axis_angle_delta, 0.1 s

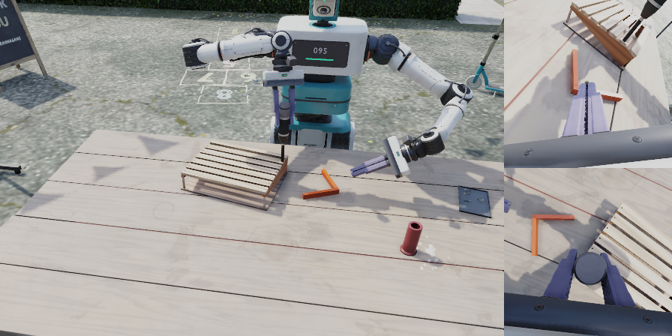R 407 -100 236, 34 10 -93, 27 -96 0, 36. L 450 152 85, 4 -87 -50, -77 -34 53, 2. Base. Camera 1634 -20 875, -82 -13 -56, -15 99 0

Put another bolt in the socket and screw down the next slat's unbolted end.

right position: -0.1 -0.1 -0.4; rotation: -0.62 0.78 -0.05 0.9; gripper: 2.0
left position: -0.6 -4.8 0.5; rotation: -0.47 -0.79 -0.39 15.4; gripper: 0.0
base: 0.0 0.0 0.0
